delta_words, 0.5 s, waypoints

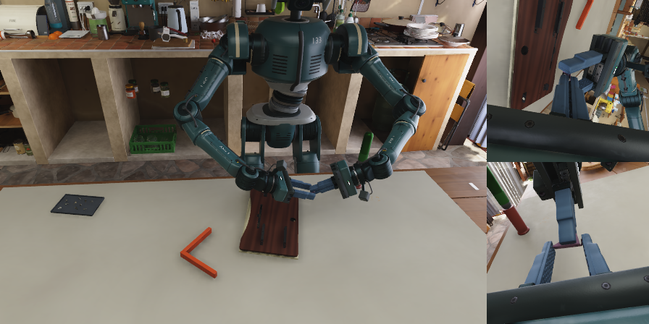R 223 649 820, 95 29 9, 9 0 -100, 39. L 238 642 818, -89 45 1, -45 -89 4, 1. Base. Camera 1543, 1 55 83, 100 -2 0

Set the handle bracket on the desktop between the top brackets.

R right 0 open 14 L right 0 tipaway 0 open 2 B499500500
